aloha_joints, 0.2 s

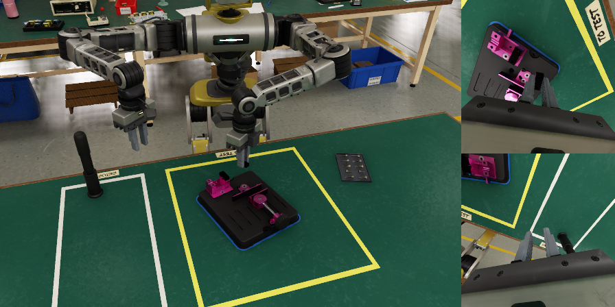R joints 105 59 -101 102 -82 91 -6, 439 -290 203, 0 0 -100, 74 -67 0, 23. L joints 93 14 -104 92 -87 76 -54, 422 4 102, -1 0 -100, -75 66 0, 14. Torso joints 372. Base. Camera 1365 -127 841, -80 8 -60, 10 99 0
[1.625, 0.243, -1.819, 1.611, -1.519, 1.334, -0.939, 0.13, 1.833, 1.035, -1.759, 1.784, -1.430, 1.585, -0.104, 0.21, 0.372, 0.000, 0.000, 0.000]

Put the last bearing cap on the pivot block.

[1.597, 0.075, -1.794, 1.392, -1.505, 1.356, -1.152, 0.00, 1.835, 1.037, -1.758, 1.785, -1.429, 1.586, -0.105, 0.21, 0.372, 0.000, 0.000, 0.000]
